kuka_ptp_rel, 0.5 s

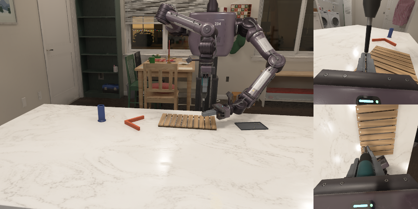R joints 105 11 -116 81 -70 18 70, 526 -37 975, 0 0 -100, -100 0 0, 33. L joints 41 32 -95 72 22 27 -125, 522 -30 837, 42 -90 -10, -91 -43 1, 2. Torso joints 776. Base. Camera 1772 -85 1273, -94 -15 -30, -16 99 0

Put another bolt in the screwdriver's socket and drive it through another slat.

R: PTP_REL {A1 -0.71, A2 -0.37, A3 -0.26, A4 -0.63, A5 0.43, A6 -0.37, A7 -0.13}
R: GRIP(0.0)
L: GRIP(3.5)
